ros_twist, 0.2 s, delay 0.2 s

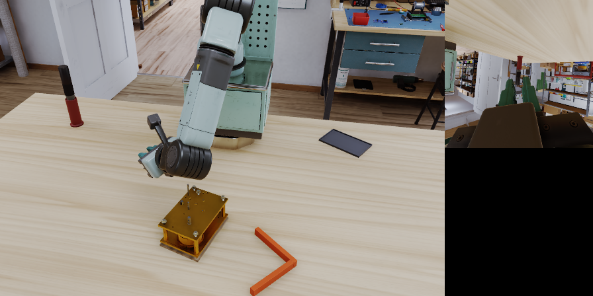R 398 -133 169, -61 -65 -46, 79 -56 -25, 16. Camera 1126 196 719, -81 -16 -56, -19 98 0

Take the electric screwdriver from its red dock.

twist: {linear: {x: -0.064, y: -0.205, z: 0.041}, angular: {x: 0.55, y: -0.22, z: -0.54}}
gripper: {position: 0.027}
